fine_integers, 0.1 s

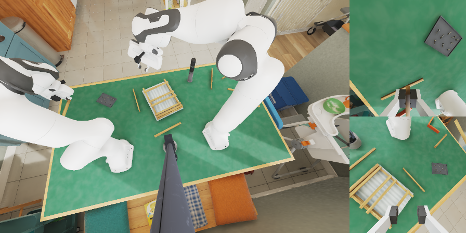R 462 69 326, -36 45 -82, 56 81 19, 30. L 468 652 155, -9 -22 -97, -12 -96 23, 6. Camera -105 -12 887, 35 -7 -93, -21 -98 0
46217,6942,32614,-7036,-25014,-4754,3039,46796,65211,15494,29016,-1904,-1162,633

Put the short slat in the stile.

47534,8958,36136,-5332,-24499,-5861,3039,45196,62454,17373,28130,-4031,-1153,35
